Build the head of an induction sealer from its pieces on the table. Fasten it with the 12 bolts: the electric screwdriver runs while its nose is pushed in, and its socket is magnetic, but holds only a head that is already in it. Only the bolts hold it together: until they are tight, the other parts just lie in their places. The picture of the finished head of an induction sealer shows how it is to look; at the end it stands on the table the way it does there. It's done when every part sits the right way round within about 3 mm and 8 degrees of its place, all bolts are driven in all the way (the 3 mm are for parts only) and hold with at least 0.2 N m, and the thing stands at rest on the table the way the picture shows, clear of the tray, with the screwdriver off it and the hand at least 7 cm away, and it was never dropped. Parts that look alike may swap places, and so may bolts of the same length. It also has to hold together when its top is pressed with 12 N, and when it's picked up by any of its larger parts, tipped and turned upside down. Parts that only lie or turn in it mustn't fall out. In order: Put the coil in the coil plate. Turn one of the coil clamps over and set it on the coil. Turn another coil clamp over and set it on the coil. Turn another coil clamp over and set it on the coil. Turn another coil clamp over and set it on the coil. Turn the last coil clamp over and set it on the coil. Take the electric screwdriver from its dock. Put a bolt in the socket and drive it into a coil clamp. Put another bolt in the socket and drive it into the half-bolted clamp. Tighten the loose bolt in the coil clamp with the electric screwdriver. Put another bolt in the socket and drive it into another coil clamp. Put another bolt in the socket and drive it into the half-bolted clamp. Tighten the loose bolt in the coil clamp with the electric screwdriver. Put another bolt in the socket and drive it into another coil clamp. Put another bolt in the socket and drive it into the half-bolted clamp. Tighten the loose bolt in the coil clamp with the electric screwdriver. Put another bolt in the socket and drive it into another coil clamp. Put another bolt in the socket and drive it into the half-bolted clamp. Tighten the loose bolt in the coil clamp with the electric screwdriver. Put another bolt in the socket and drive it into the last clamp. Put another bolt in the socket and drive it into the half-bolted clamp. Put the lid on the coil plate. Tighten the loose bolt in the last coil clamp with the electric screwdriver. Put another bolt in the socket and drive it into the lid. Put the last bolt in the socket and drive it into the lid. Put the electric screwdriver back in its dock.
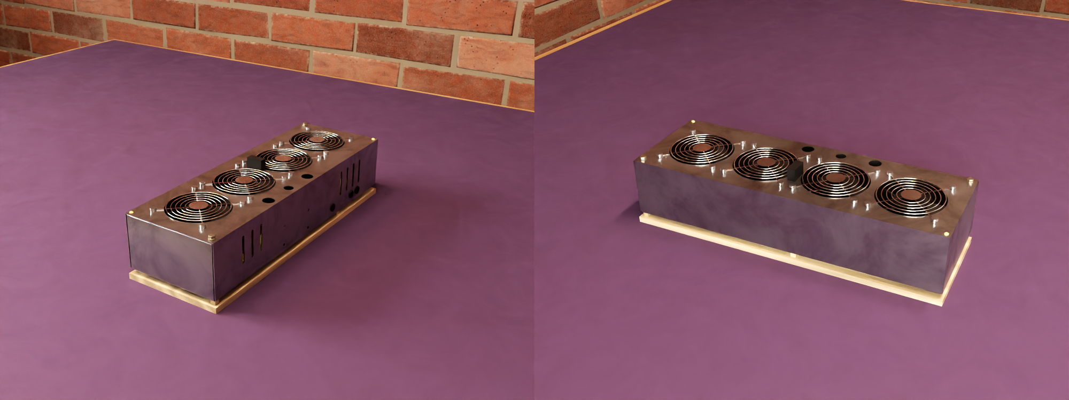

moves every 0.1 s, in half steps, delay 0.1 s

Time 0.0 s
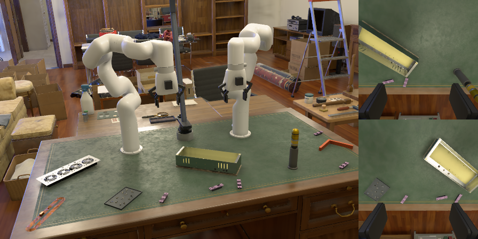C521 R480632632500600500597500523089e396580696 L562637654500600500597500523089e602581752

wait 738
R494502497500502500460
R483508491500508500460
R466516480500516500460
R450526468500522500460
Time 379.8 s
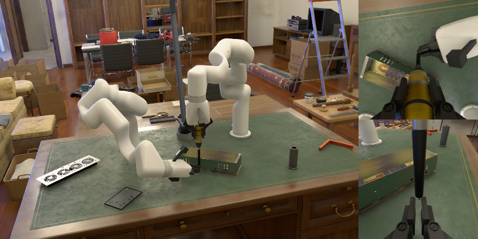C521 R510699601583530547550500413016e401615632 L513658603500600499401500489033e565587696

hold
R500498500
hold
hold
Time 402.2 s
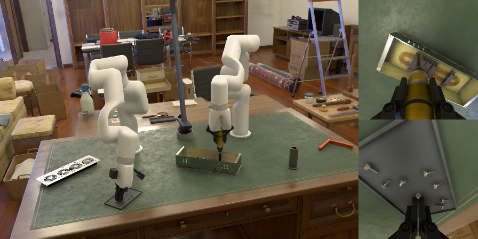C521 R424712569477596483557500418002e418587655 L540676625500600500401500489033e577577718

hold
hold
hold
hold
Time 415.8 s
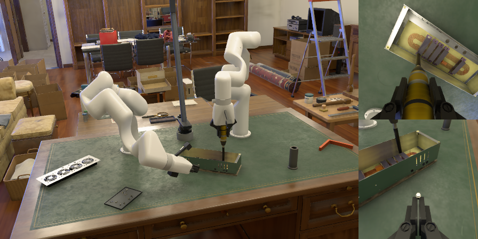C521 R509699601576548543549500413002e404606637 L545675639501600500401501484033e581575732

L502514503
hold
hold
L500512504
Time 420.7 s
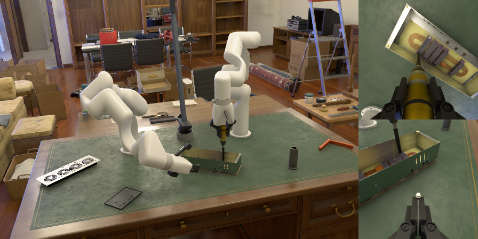C521 R509699601576548543549500413002e404606637 L545674639501600501402501478033e581575732

hold
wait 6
L500488500
L500472500
L500446500
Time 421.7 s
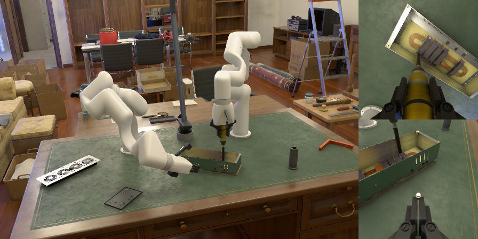C521 R509699601576548543549500413002e404607637 L545673639501600500402501478033e581575733

L501426502
L491416492500502500500
L475424473500504500500
L456442451
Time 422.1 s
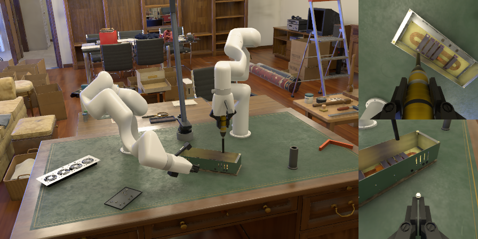C521 R509699601576548543549500413002e404607637 L544658638501600500402500479033e581575735

L438462431500506500500
L426480422500508500500
L422492418500508500500
L422496415500506500500
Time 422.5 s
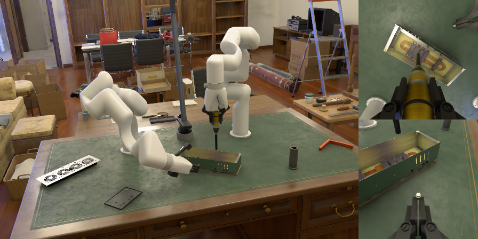C521 R509699602576548543549500413002e404606637 L531651624501600500401501483033e575577717

L427500419500506500500
L432500424498506501500
L441504437498506501500e458538434
L458510455
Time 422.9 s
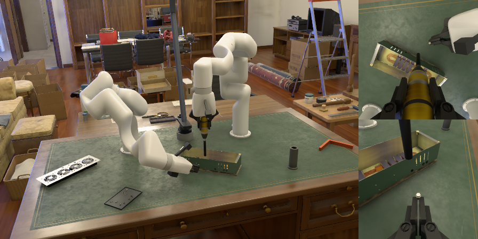C521 R509699601576548543549500413002e404606637 L517652608501600500401501487033e567585699

L478514473498502501500
L492512486
L495506496
hold
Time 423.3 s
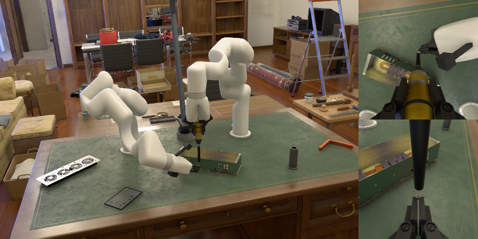C521 R509699601576548543549500413002e404606637 L513655603501600500401501489033e565588696

hold
hold
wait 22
L500502500
L498510501
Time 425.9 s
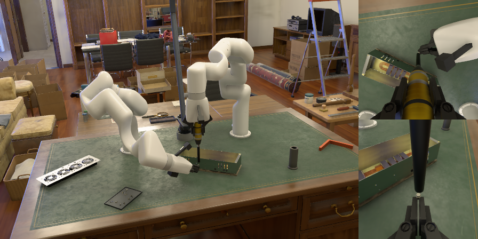C521 R509699601576548543549500413002e404606637 L513654603500600500401500489033e565587696

L498514501
L498514501
L500508500
L500504500
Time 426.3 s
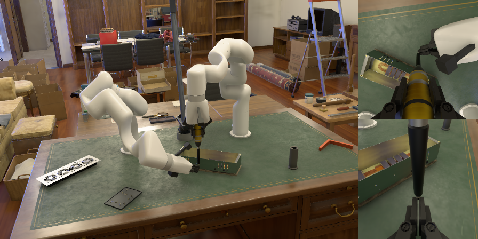C521 R509699601576548543549500413002e404606637 L512657603500600500401500489033e565588696

L500502500
L500500500
L501500502
hold
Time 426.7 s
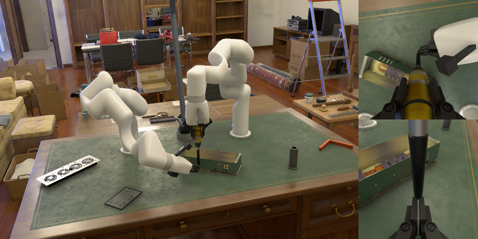C521 R509699601576548543549500413002e404607637 L512658603500600500401500489033e565588696

hold
L500500500
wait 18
L500500500500508500500
L500500500500528500500
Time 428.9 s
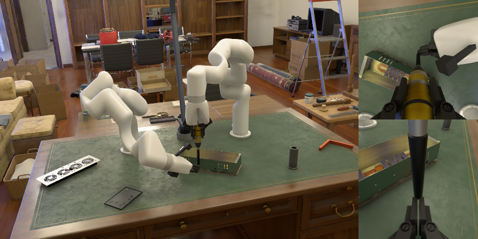C521 R509699602576548543549500413002e404606637 L512658603500600500401500489033e565587696

L500500500502544499500
L500500500502556499500
L500500500500564500500
L498500501500570500500
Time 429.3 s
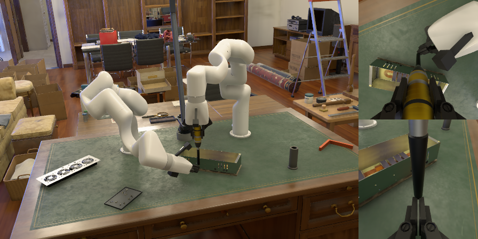C521 R509700602576548543549500413002e404606637 L512658603500600500402500521033e566588695

L497498499500552500500
L500500500500510500500
L500498500500498500500
L500498500500526500500
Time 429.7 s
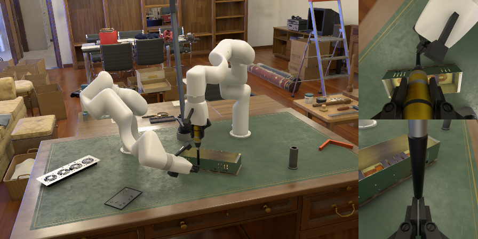C521 R509699601576548543549500413002e404606637 L512658603500600500411500545033e566588695

L500498500500560500500
L500500500501574502500
L500496500501576502500
L498498501500578500500
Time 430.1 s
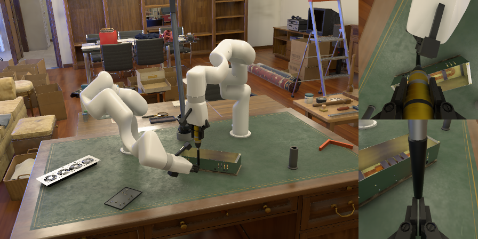C521 R509699601576548543549500413002e404606637 L512658603500600500436500577033e567588694

L498498501500562500500
L500500500500518500500
L502498499501488502500
L500496500500488500500
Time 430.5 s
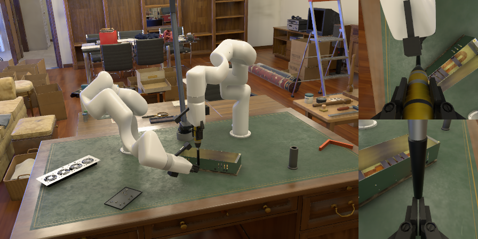C521 R509699601576548543549500413002e404607637 L512658603500600500460500592033e568588694

hold
L497496499500502500500
hold
hold
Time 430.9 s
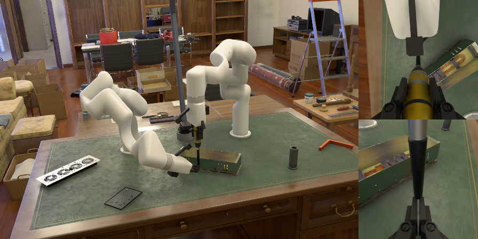C521 R509699601576548543549500413002e404606637 L512658603500600500459500591033e568588694

hold
hold
hold
L500496500500500500500
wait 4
L500498500
hold
L498500501
R500500500500500500514
R502500499500500500510
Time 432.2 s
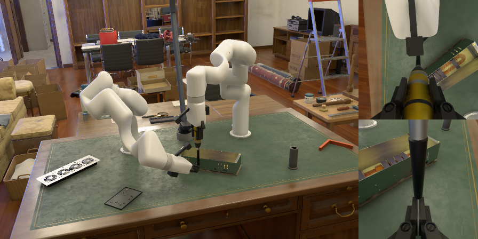C521 R509699601576548543549500413004e404607637 L512658603500600500459500591033e568588694

hold
hold
R500500500
hold
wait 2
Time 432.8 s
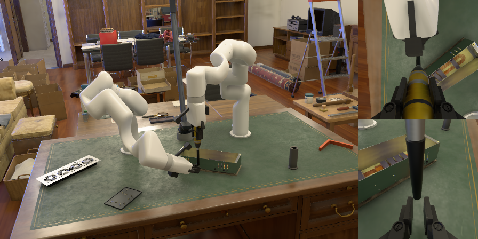C521 R509699601576548543549500413016e404607637 L512658603500600500459500591033e568588694

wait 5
R490502494
R480504488
R475504484500500500500
R479500487
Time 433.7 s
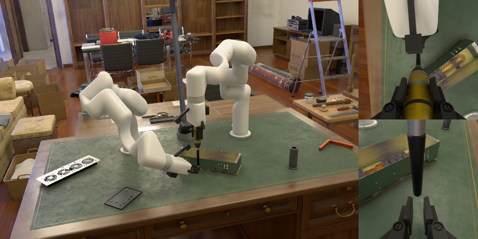C521 R506700600576548543549500413016e403607637 L512659603500600500459500591033e568588694

R489498492
hold
hold
hold
